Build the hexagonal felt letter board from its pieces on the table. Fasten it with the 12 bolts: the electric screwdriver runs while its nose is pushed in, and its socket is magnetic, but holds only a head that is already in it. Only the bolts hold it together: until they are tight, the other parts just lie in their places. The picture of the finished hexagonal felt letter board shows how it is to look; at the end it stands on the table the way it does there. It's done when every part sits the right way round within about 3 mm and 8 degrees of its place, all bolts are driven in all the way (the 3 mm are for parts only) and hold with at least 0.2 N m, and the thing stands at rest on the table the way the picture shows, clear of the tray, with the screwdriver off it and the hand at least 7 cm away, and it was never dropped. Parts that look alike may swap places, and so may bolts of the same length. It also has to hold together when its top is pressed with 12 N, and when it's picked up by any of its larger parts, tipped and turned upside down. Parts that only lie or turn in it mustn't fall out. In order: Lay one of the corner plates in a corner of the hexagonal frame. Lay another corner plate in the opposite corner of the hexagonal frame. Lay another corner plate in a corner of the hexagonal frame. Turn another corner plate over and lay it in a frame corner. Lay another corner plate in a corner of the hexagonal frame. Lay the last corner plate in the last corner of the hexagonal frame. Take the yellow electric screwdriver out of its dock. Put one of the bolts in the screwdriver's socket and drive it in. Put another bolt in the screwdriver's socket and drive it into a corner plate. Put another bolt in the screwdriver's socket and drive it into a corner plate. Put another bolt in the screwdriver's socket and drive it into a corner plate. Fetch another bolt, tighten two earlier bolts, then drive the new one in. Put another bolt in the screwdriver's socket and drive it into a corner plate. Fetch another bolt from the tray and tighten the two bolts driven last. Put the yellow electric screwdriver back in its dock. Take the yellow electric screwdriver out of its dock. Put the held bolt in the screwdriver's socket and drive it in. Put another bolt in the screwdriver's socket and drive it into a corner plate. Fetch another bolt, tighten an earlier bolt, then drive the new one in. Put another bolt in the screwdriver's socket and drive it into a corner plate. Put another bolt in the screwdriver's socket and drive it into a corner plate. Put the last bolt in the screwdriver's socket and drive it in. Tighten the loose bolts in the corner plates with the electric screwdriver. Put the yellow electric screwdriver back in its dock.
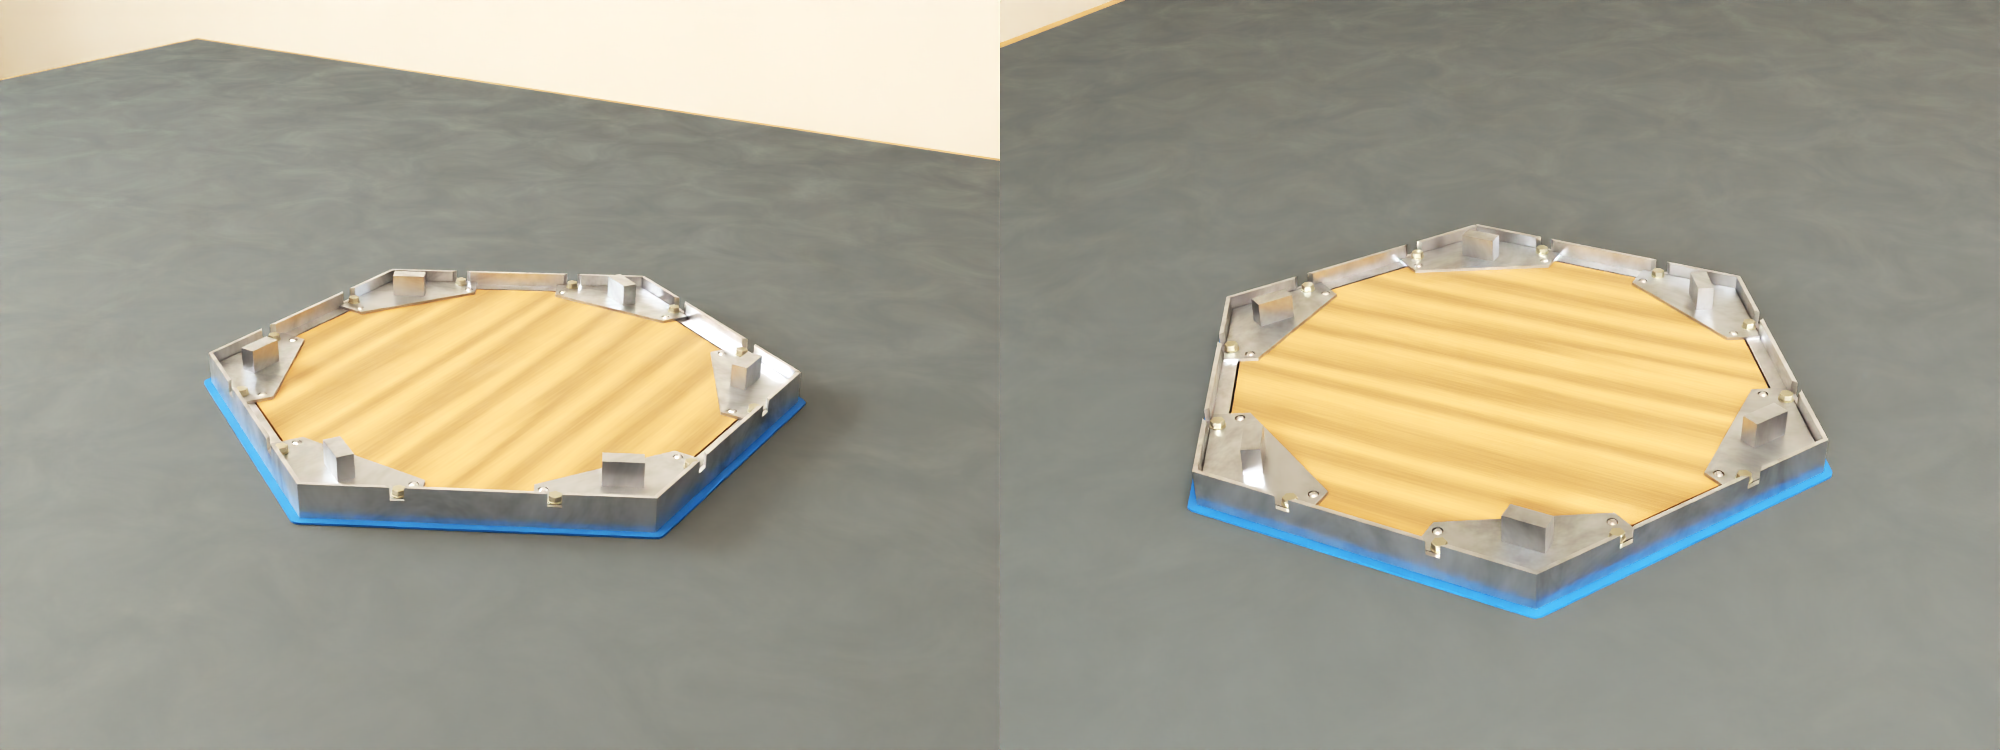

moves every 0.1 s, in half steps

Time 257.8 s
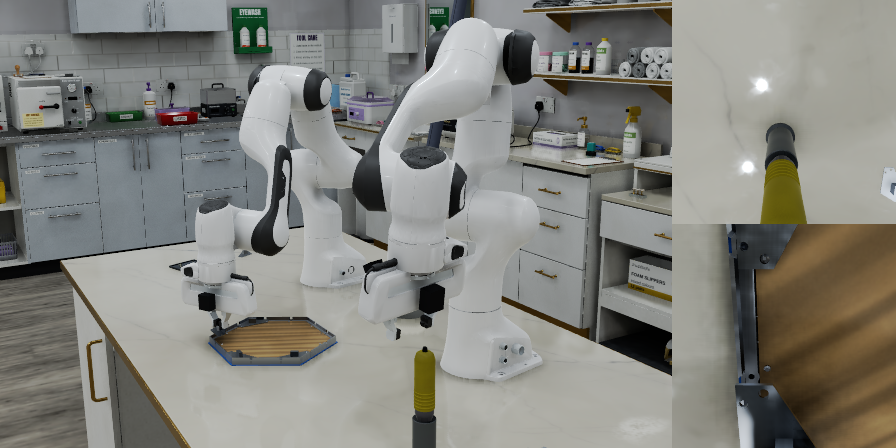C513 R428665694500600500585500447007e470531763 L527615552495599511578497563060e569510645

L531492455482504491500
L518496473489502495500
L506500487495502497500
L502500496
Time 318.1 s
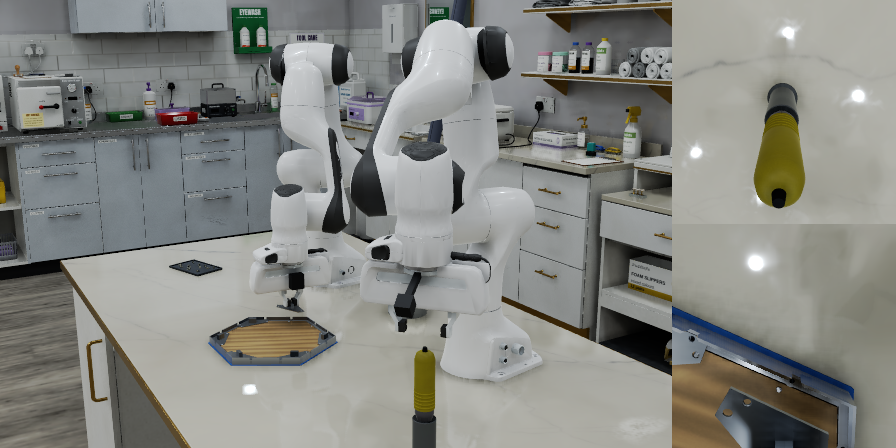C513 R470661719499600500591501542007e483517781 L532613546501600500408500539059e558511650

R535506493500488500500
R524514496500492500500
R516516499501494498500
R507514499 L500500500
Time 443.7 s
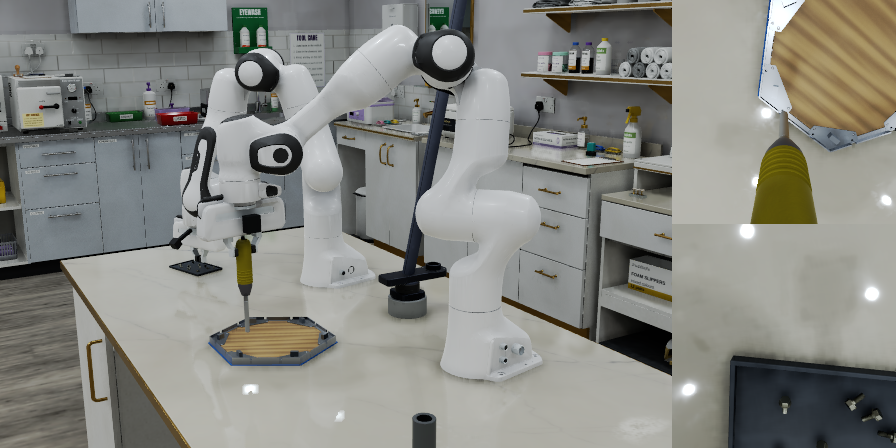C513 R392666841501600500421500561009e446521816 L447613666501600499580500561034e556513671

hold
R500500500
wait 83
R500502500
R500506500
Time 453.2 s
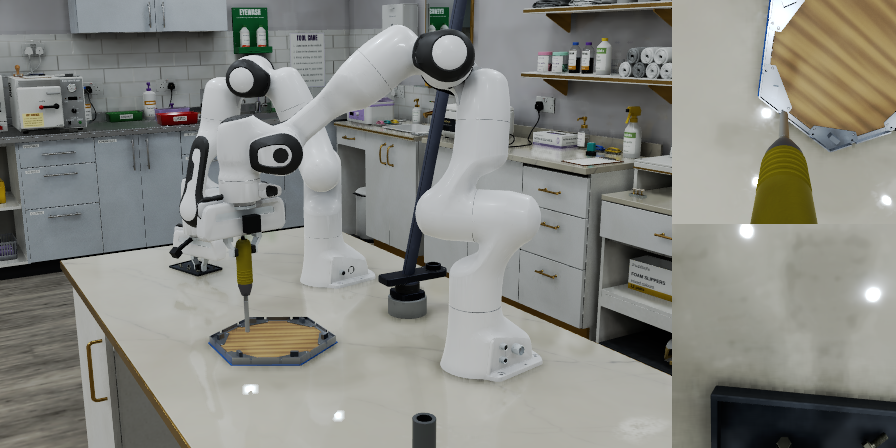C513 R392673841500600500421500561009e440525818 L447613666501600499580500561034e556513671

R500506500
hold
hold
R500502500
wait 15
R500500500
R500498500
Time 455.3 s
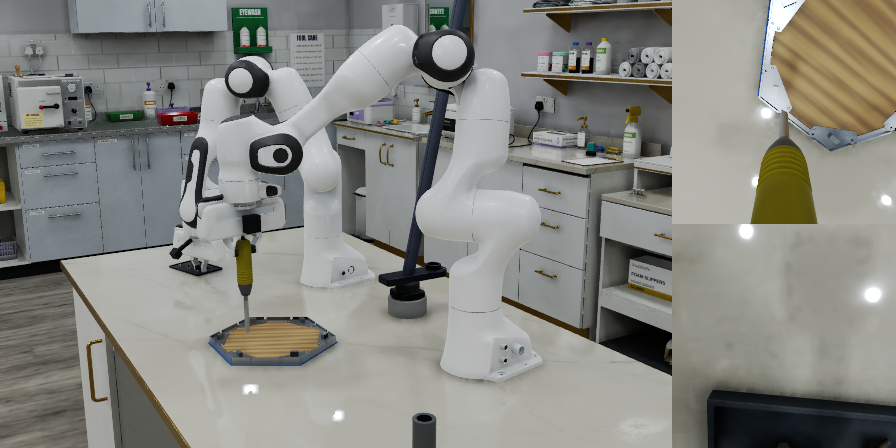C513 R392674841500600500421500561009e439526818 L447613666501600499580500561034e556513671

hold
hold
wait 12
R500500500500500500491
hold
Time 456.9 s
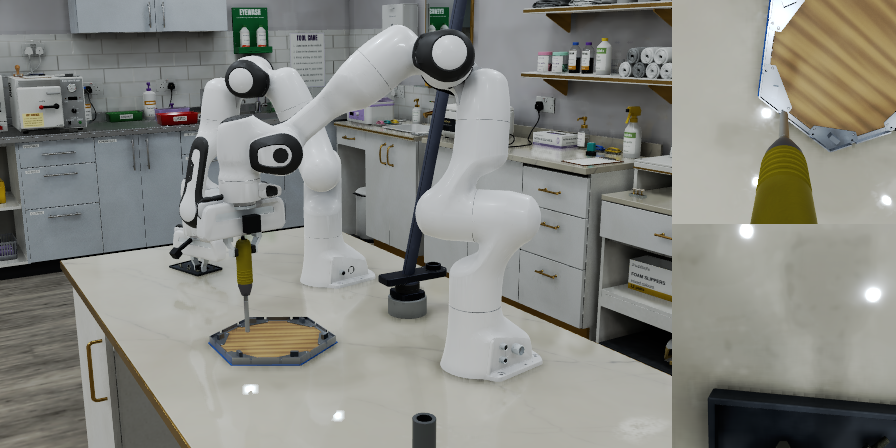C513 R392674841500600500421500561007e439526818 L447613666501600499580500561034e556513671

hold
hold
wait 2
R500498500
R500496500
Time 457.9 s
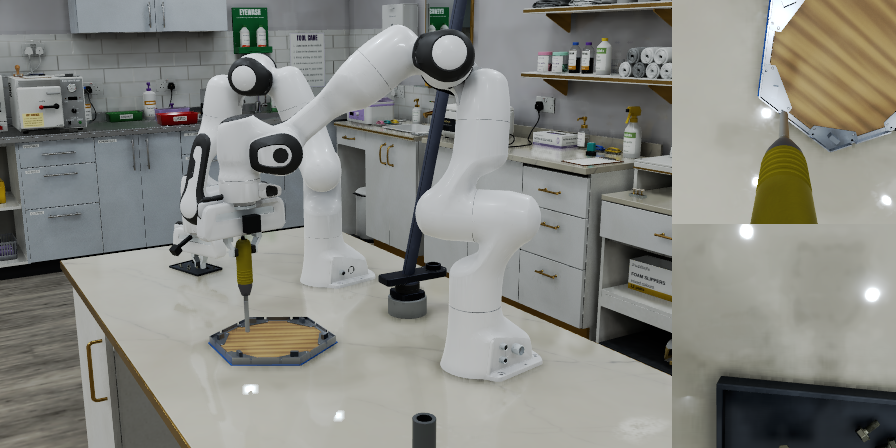C513 R392671841500600500421500561002e441524817 L447613666501600499580500561034e556513671

R500492500
hold
R500498500
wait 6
R500498500
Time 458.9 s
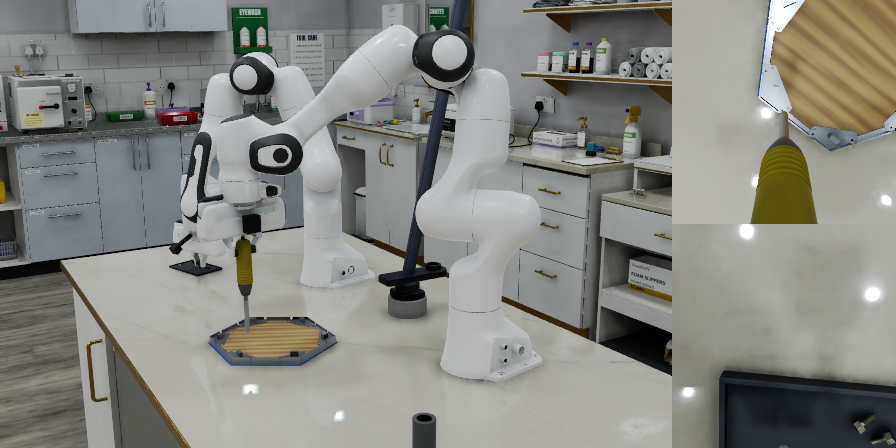C513 R392670841500600500421500561002e442523817 L447613666501600499580500561034e556513671

R500494500
R502486492496496498500
R505480480493492496500
R512478463488484492500
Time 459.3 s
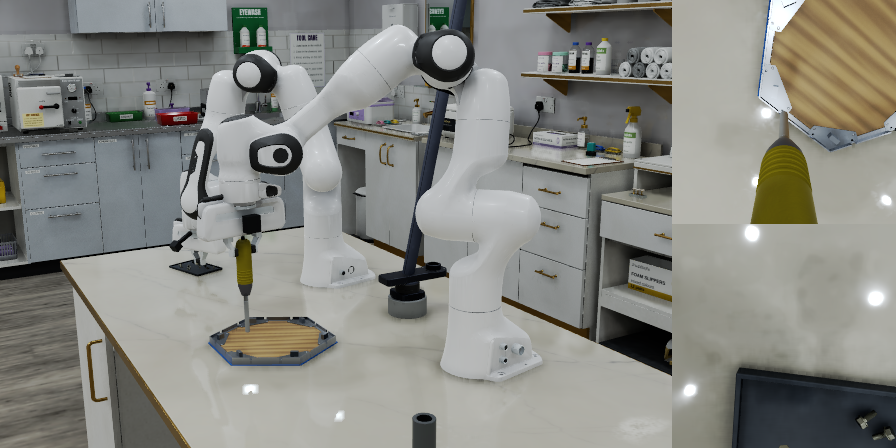C513 R392668840501600498419502559002e446521817 L447613666501600499580500561034e556513671

R517478444482478487500
R523480424476472486500
R527484411471468483500
R530486405468466484500
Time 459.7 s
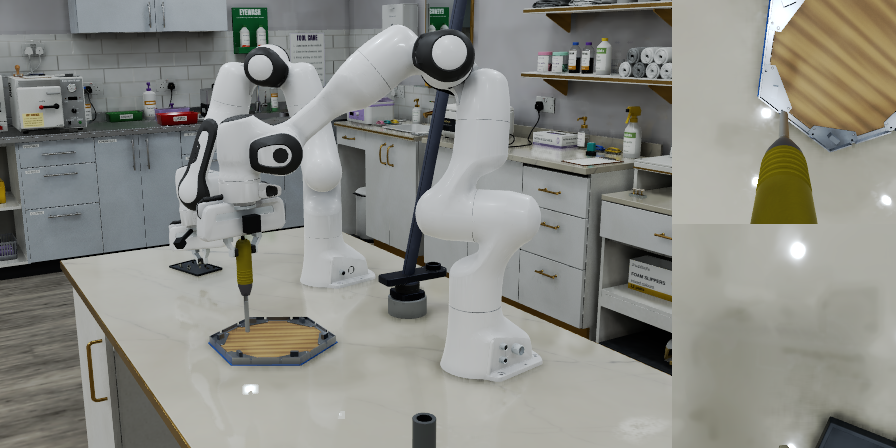C513 R398664824514598483410520539002e452518816 L447613666501600499580500561034e556513671

R528484404465468485500
R529484403463468488500
R529484403462468490500
R531484403461470489500
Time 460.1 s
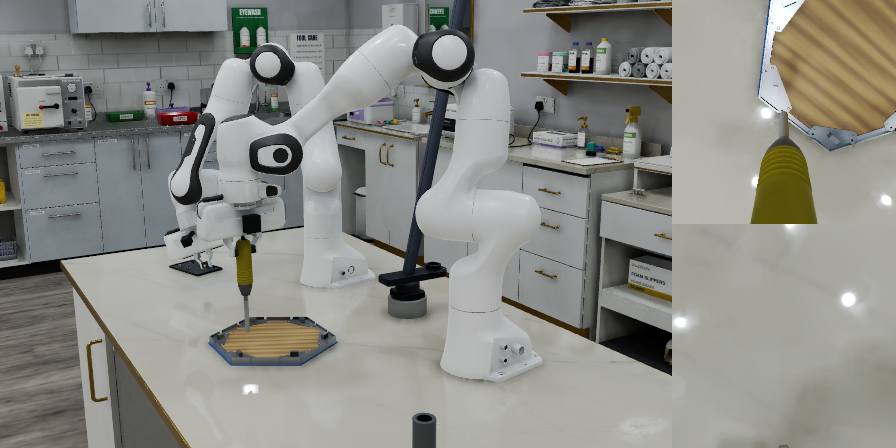C513 R403661805527590467406533512002e454517814 L447613666501600499580500561034e556513671

R531484403460470491500
R529484403459472493500
R530484401458474495500
R529484403455476495500
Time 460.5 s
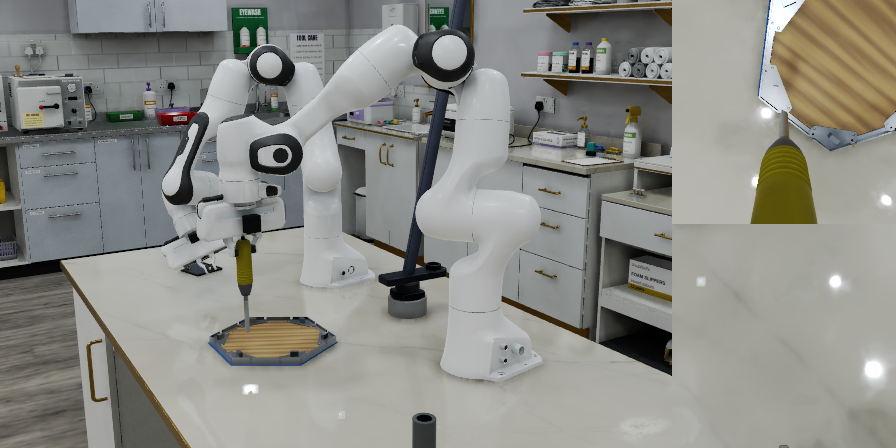C513 R411657782543574449410537477002e452518811 L447613666501600499580500561034e556513671

R529484403454478497500
R531484403454480497500
R529484403453480499500
R529484403453482501500
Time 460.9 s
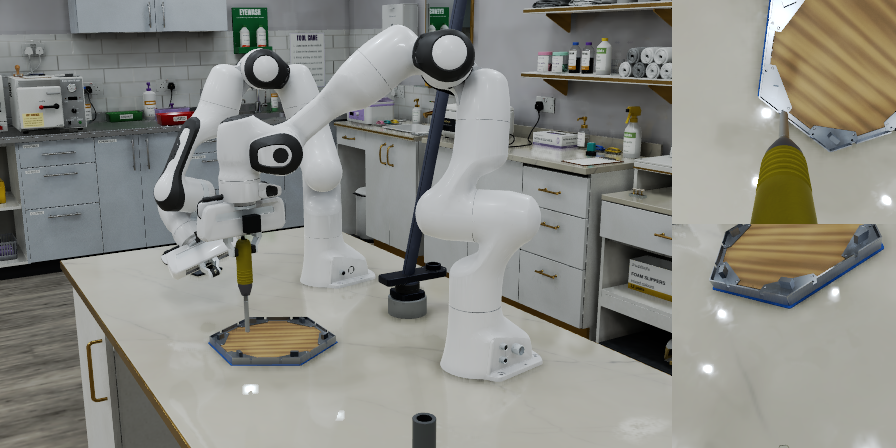C513 R417653761554554436416526451002e446521808 L447613666501600499580500561034e556513671

R529484403453486501500e461526494
R529486412455488500500
R524488425462492501500
R518490442470496503500
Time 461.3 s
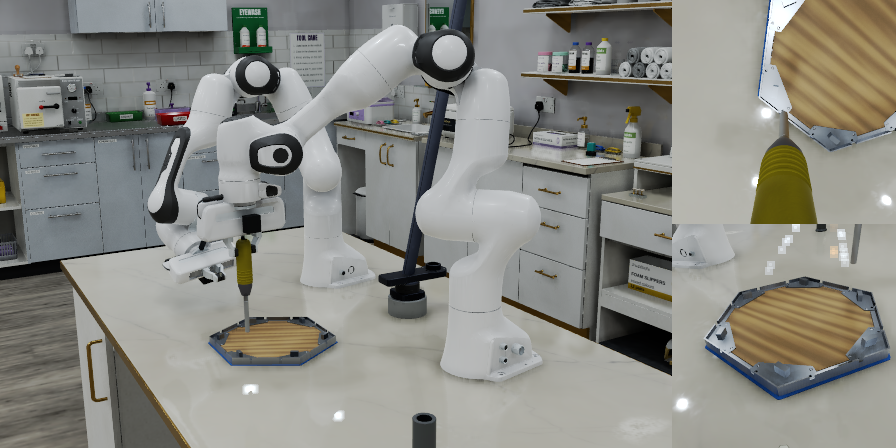C513 R423650742561533428422507438002e439526806 L447613666501600499580500561034e556513671

R511492461479498501500
R504496479488498501500
hold
hold
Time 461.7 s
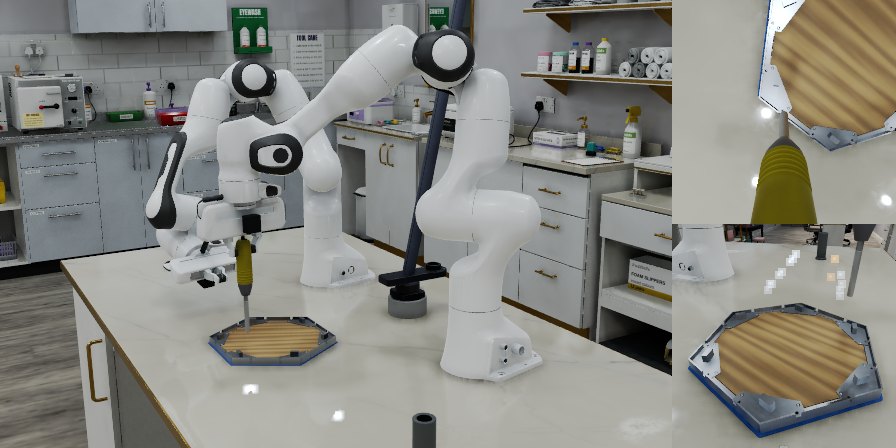C513 R425649736562526426423500436002e437528805 L447613666501600499580500561034e556513671

R500500500
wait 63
L498498504
L496494512
L492492525
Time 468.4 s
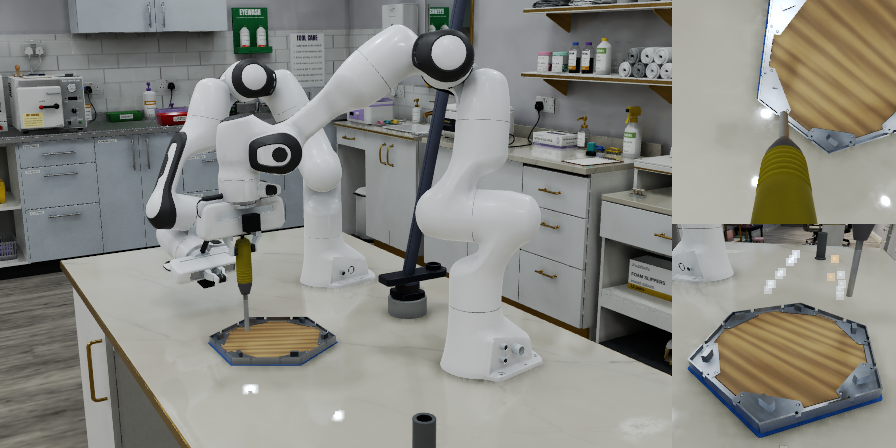C513 R425649736562526426423500436002e437528805 L447612668501600499579500561034e556513671

L485488544
L478484561e484500483
L474476574e484504505
L471474584e486512538
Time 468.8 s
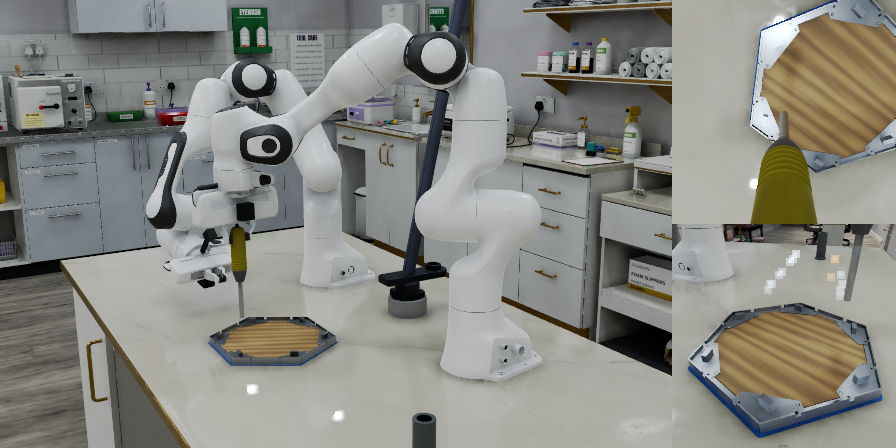C513 R425649736562526426423500436002e437528805 L442608682501600499579500561034e553513670

L469476589501502503500
L469478589
L471478588
L471476588
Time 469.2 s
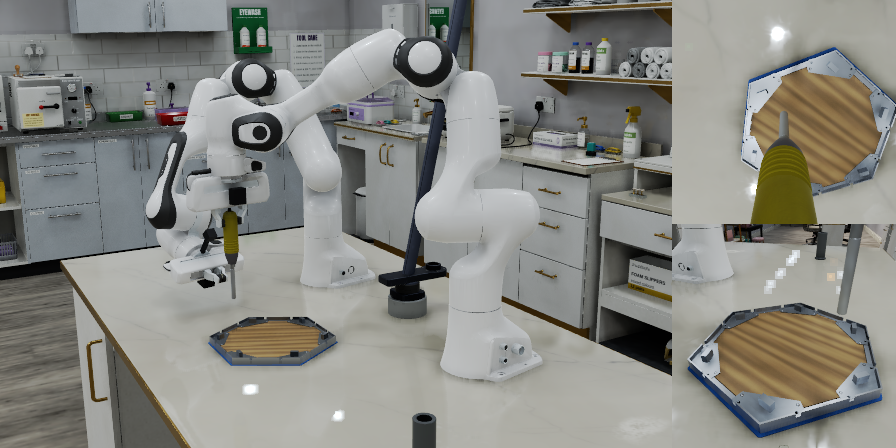C513 R425649736562526426423500436002e437528805 L436604701500600499580500560034e550518683

L469476588
L471476588
L472476587
L472476587
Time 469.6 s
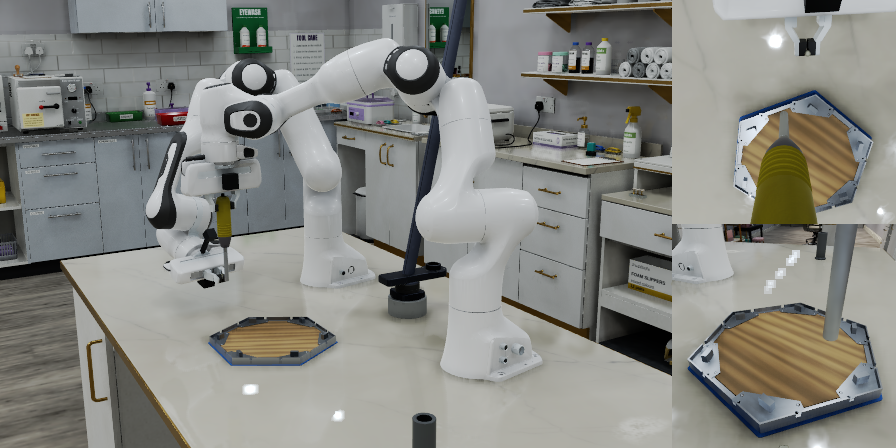C513 R425649736562526426423500436002e437528805 L429599721500600499580501560034e546525694

L474480583
L476484575
L478492556
L486498538500502500500
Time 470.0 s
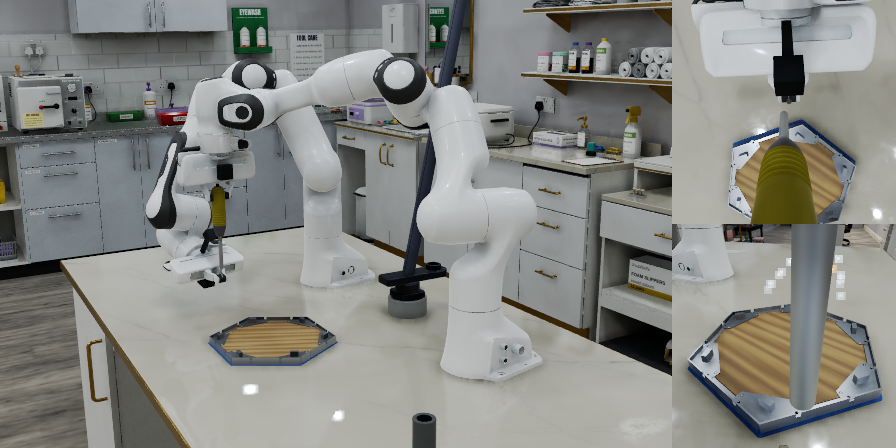C513 R425649736562526426423500436002e437528805 L424597735500600499580501560034e540532702

L492504521
L496504509502500501500
hold
hold
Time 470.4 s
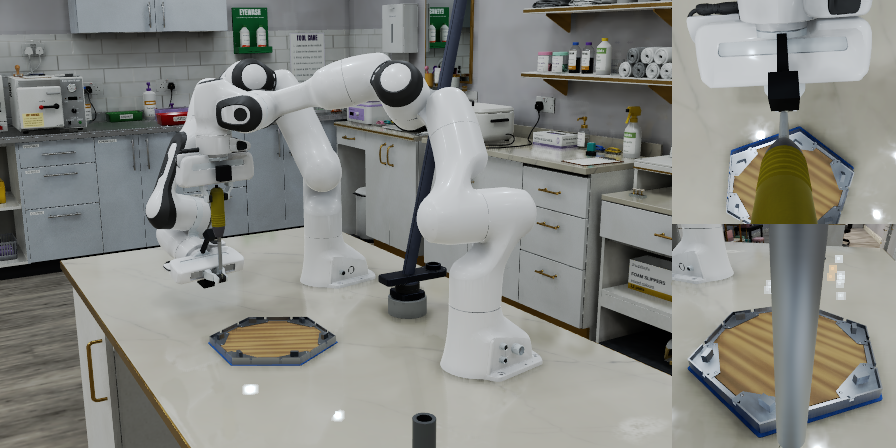C513 R425649736562526426423500436002e437528805 L424598737500600500580500560034e538534703

hold
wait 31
L500500500
L504506502
L505510503
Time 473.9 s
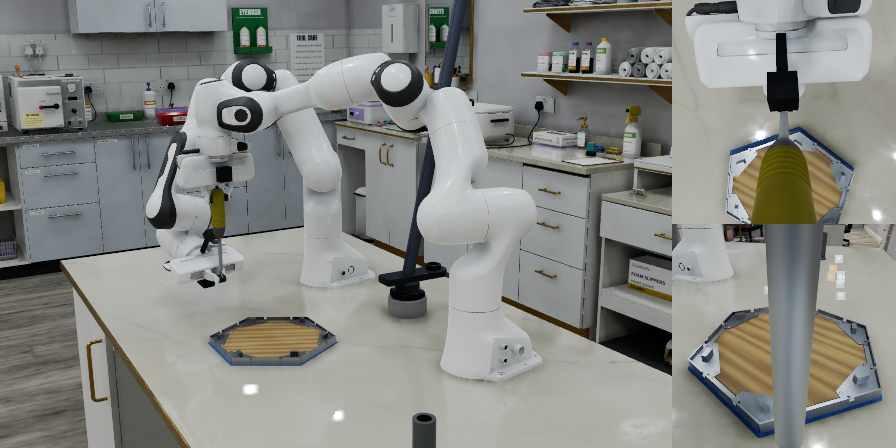C513 R425649736562526426423500436002e437528805 L424599737500600500580500560034e539534703

L504510502
L500506500
L500504500
L500502500
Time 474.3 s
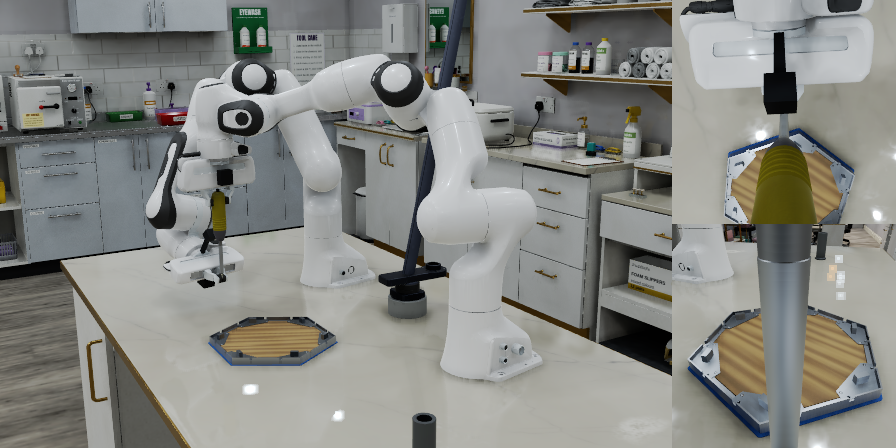C513 R425649736562526426423500436002e437528805 L424600737500600500580500560034e539534704

hold
L500500500
L500500500
hold
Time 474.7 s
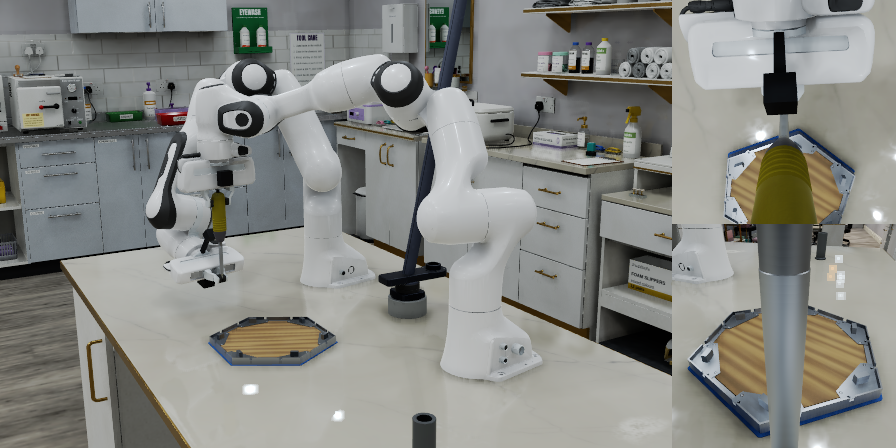C513 R425649736562526426423500436002e437528805 L424601737500600500580500560034e539534704

L500500500
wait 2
L500498500
L500500500
hold
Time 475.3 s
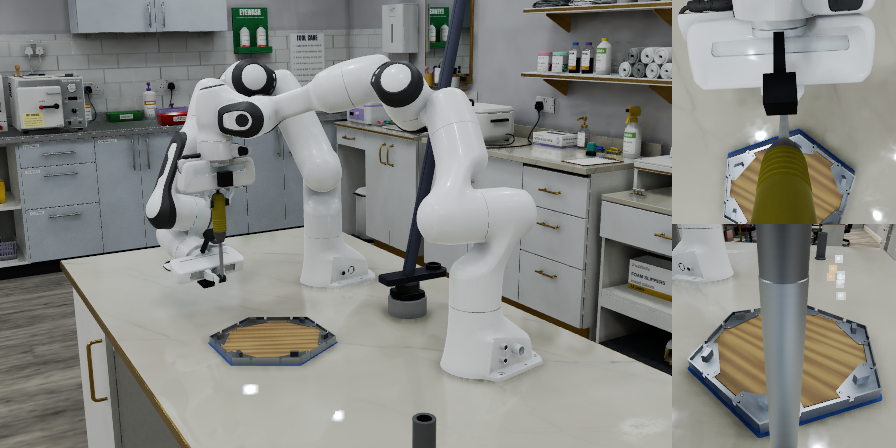C513 R425649736562526426423500436002e437528805 L424601737500600500580500560034e539535704

L500500500
L500500500
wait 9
L500498500
L500496500
L500490500
L500486500
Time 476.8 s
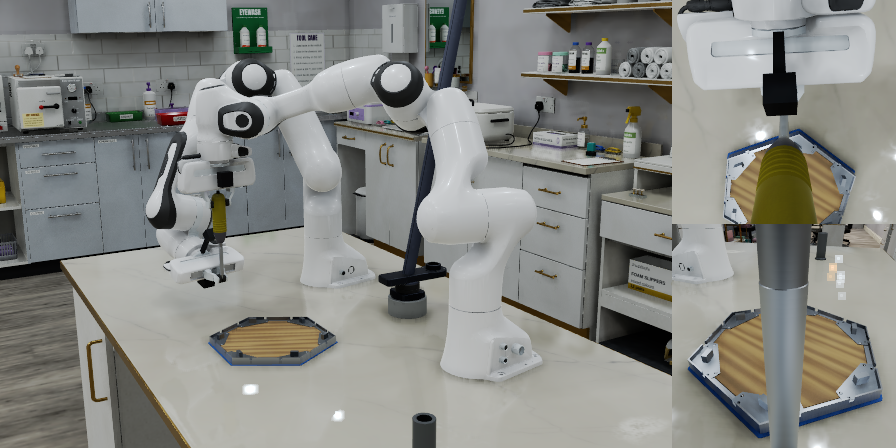C513 R425649736562526426423500436002e437528805 L424601737500600499580500560034e539534704

L500480500
L500480500e498494490
L500486500
L500492500
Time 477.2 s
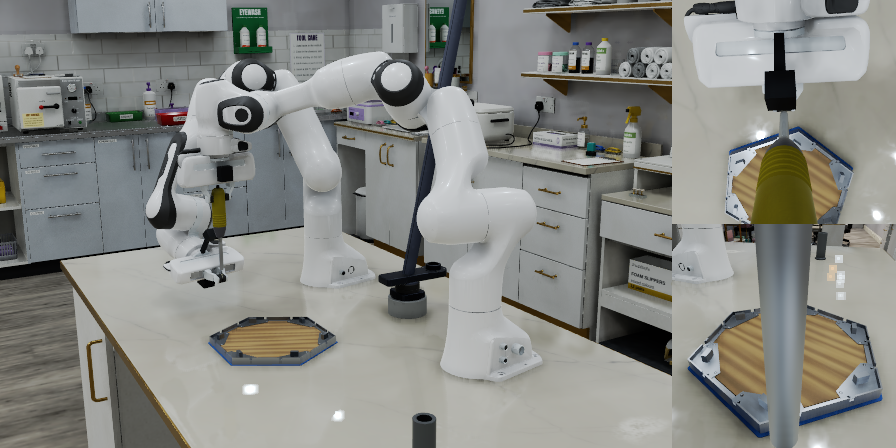C513 R425649736562526426423500436002e437528805 L424598737500600500580501560034e539533703

L500496500
hold
hold
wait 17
L500496500500504500500
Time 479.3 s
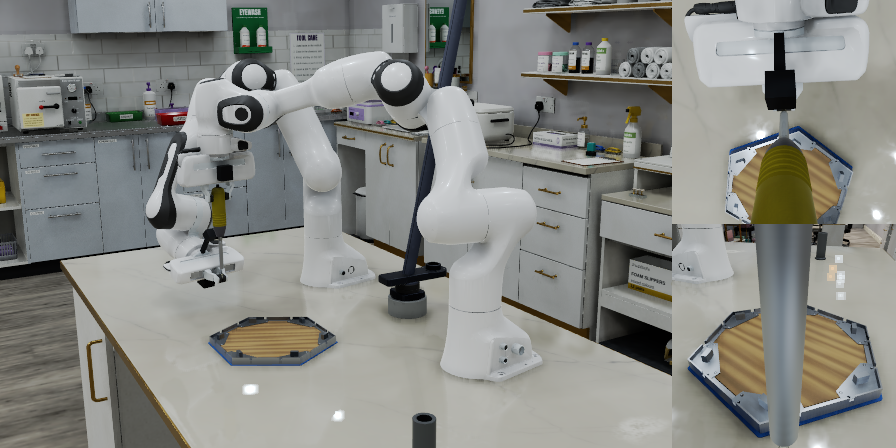C513 R425649736562526426423500436002e437528805 L424598737500600500580500560034e539533703

L499494502500508500500
L499496502500510500500
L499500502500510500500
L498502499500508500500
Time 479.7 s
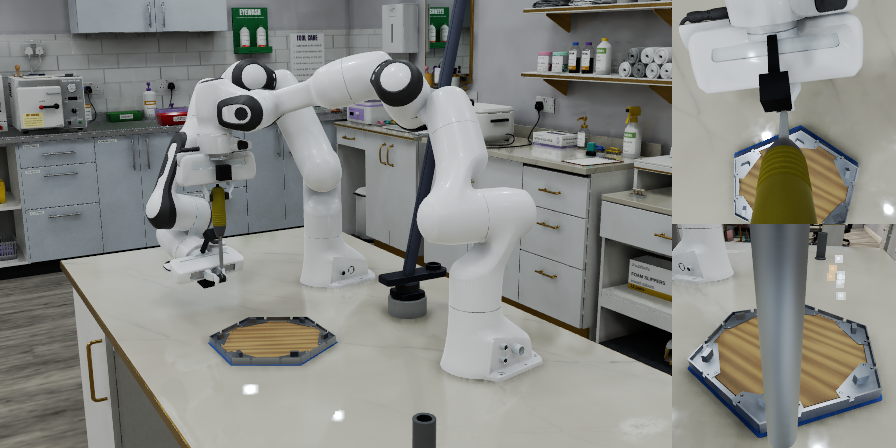C513 R425649736562526426423500436002e437528805 L424597738500600499585500553034e539533702

L498502499500506500500
hold
hold
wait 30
L502502501
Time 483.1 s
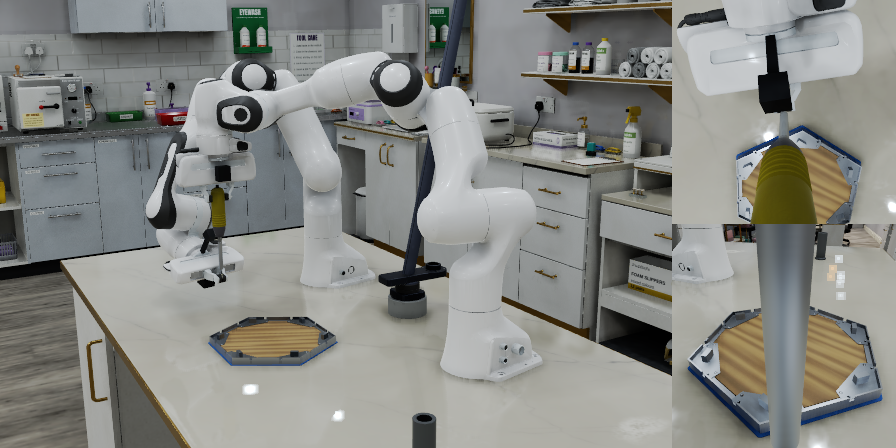C513 R425649736562526426423500436002e437528805 L424598738500600499585500552034e538534702

L503508499
L501510498
L499508497
L500504500
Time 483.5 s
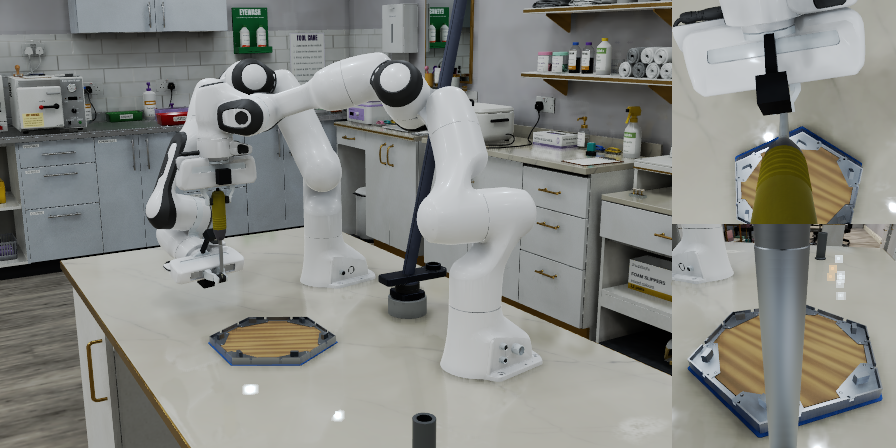C513 R425649736562526426423500436002e437528805 L424600737500600500586500552034e539534703

L500502500
L500502500
hold
L500500500
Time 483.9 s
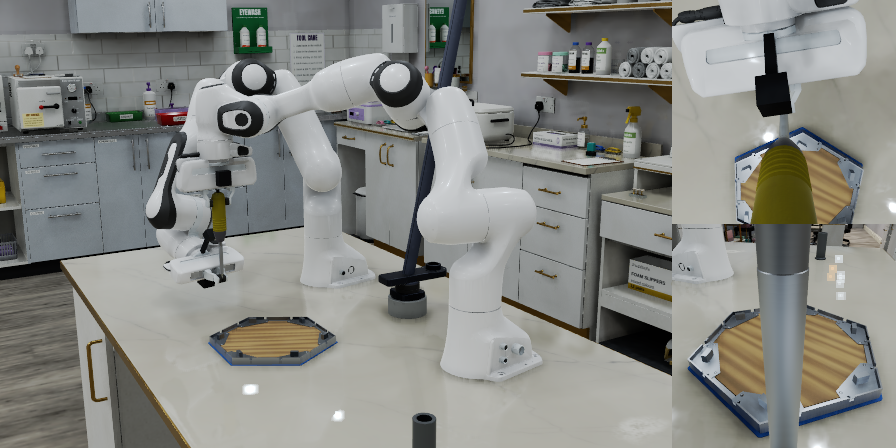C513 R425649736562526426423500436002e437528805 L424601737500600500585500552034e539534703

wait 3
L500500500
hold
L500500500
L500500500
hold
L500502500
hold
hold
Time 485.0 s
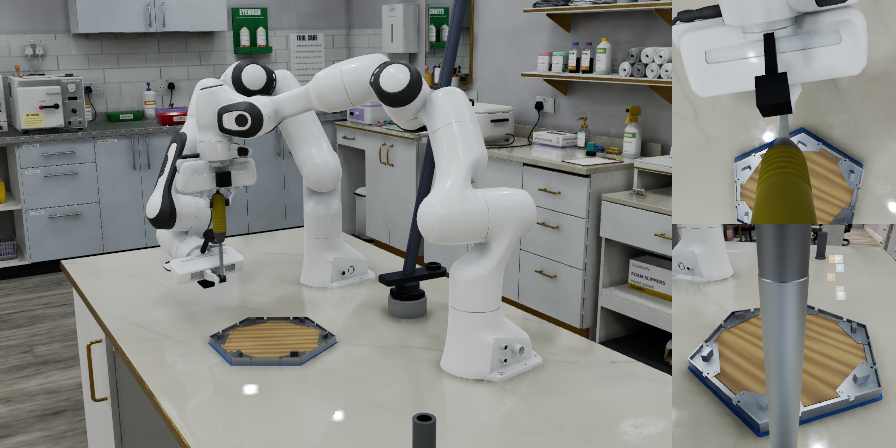C513 R425649736562526426423500436002e436528805 L424601737500600499585500552034e538534703

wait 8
L500500500
L500496500
L500492500
L500486500
L500482500
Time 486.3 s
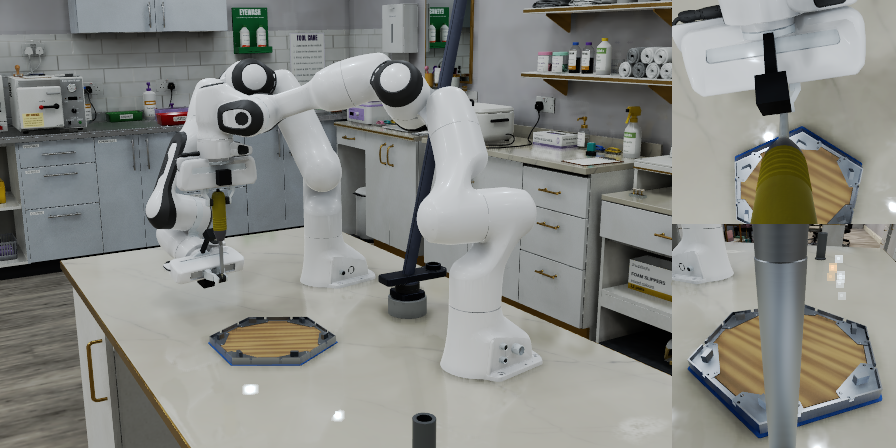C513 R425649736562526426423500436002e437528805 L424600737500600499585500552034e539534703

L500482500
L500488500
L498490499
hold
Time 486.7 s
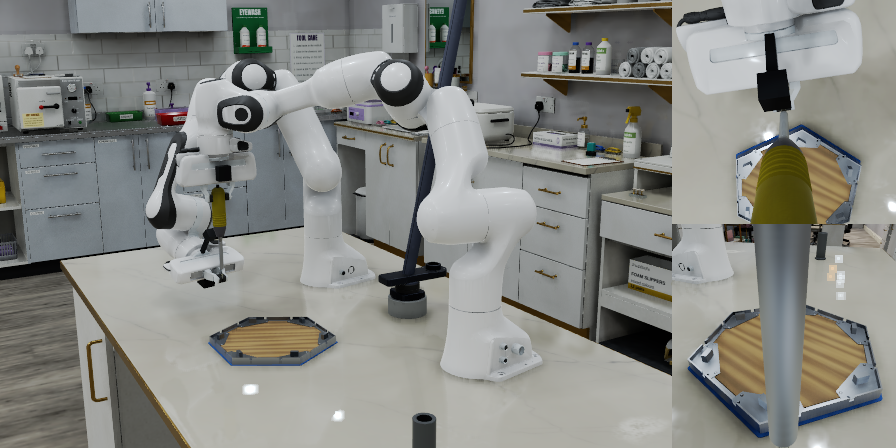C513 R425649736562526426423500436002e437528805 L424597737500600499585500552034e539533702

L500496500
hold
hold
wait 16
L499496502500494500500
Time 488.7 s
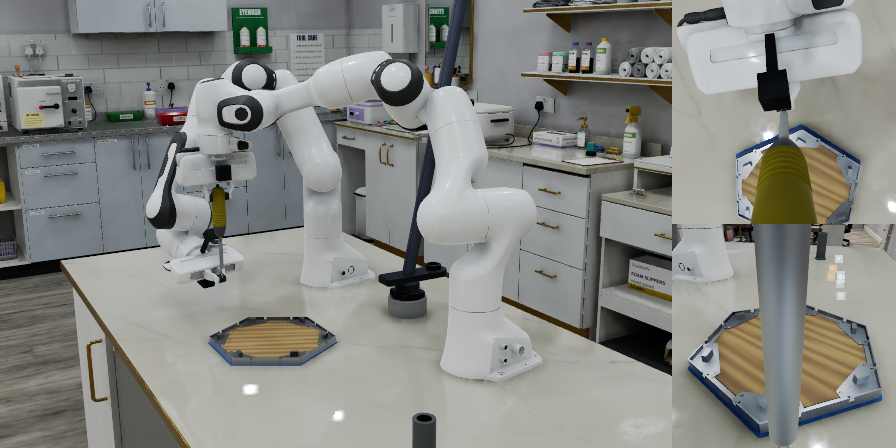C513 R425649736562526426423500436002e437528805 L424597737500600499585500552034e539533702

L499494502500486500500
L499496502500482500500
L497498501500482500500
L497502501500486500500
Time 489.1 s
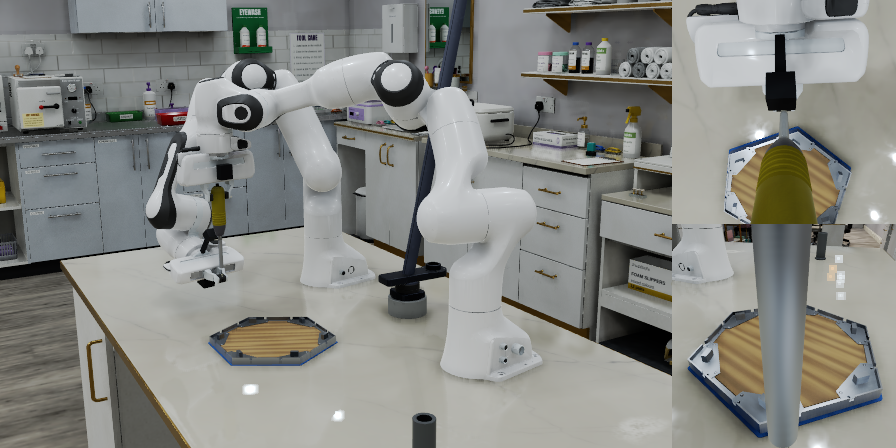C513 R425649736562526426423500436002e437528805 L424597738500600500579500561034e539534703

L500504500500490500500
hold
hold
hold
hold
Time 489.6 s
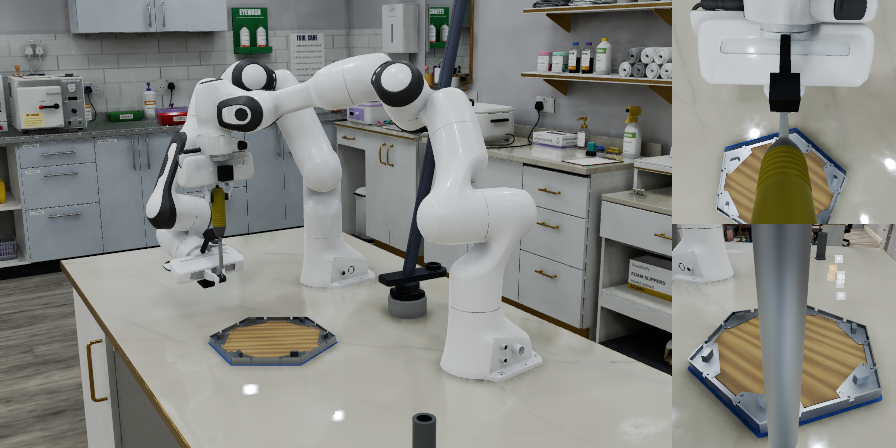C513 R425649736562526426423500436002e437528805 L424598738500600500576500566034e539534704

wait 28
L501502498
L501508498
L501508498
L501508498
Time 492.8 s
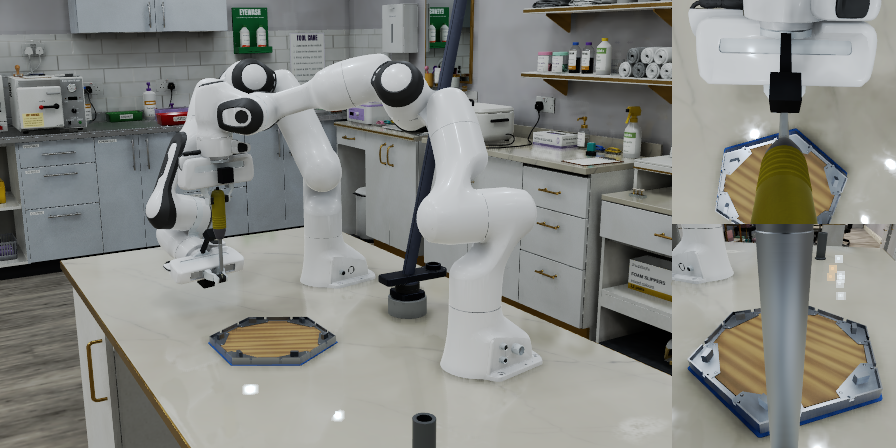C513 R425649736562526426423500436002e437528805 L424599737500600500576500565034e539534704

L501506498
L500504500
hold
L500500500
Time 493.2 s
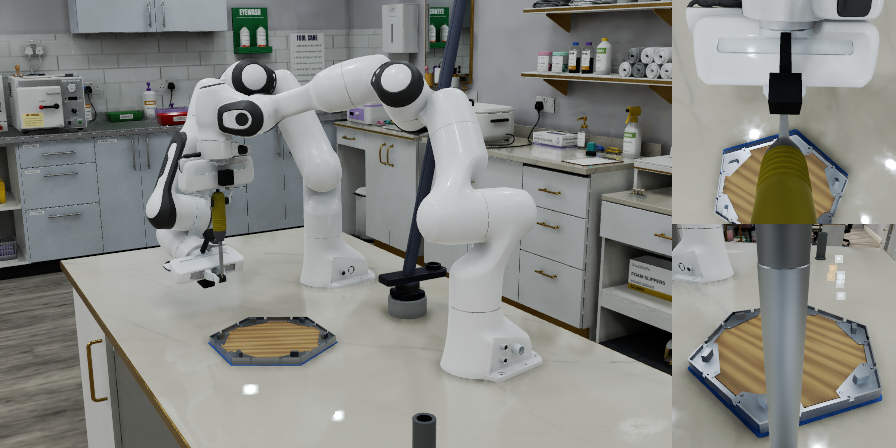C513 R425649736562526426423500436002e437528805 L424601737500600500576500565034e539535704

hold
L500500500
L500500500
hold
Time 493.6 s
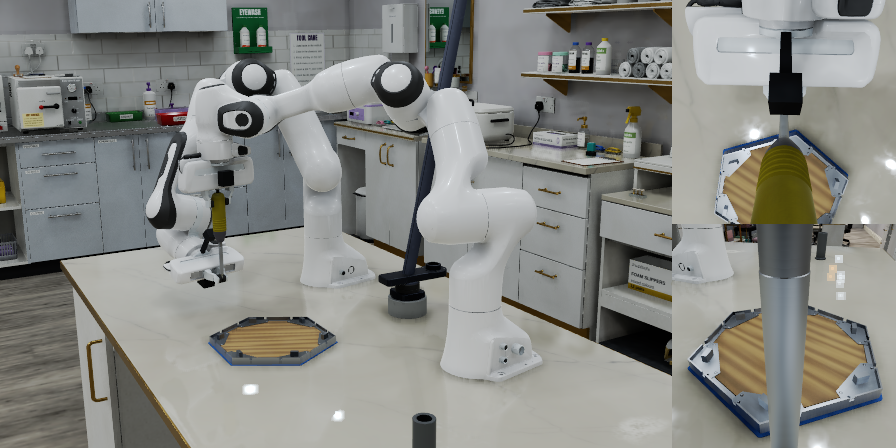C513 R425649736562526426423500436002e437528805 L424601737500600500576500565034e539535704

L500500500
hold
hold
L500500500
hold
L500502500
hold
L500502500
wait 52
L500500500
L500498500
L500494500
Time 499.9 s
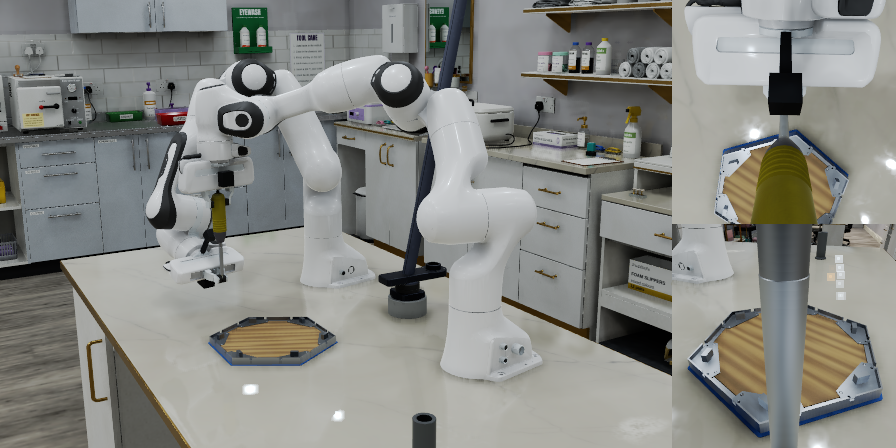C513 R425649736562526426423500436002e437528805 L424601737500600499576500565034e539535704

R500498500 L500488500
L500484500
L500482500
L500484500
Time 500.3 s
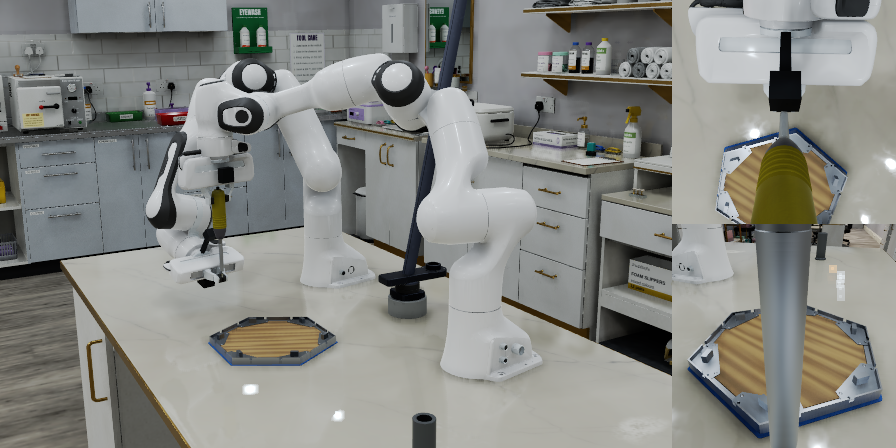C513 R425649736562526426423500436002e437528805 L424599737500600500576500565034e539534704

L500488500
R500502500 L500492500
hold
hold
hold
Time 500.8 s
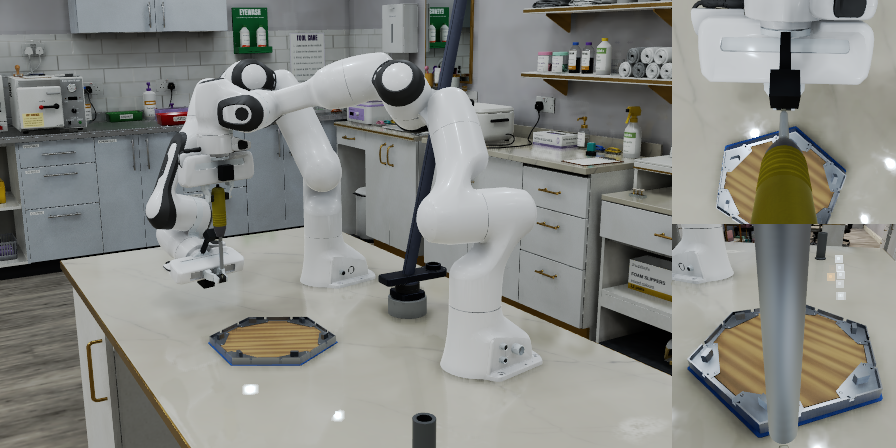C513 R425649736562526426423500436002e436528805 L424597737500600500576500565034e539534703

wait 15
L500498500500502500500
L499496502500506500500e496496494
L499496502500510500500
L497498501500512500500
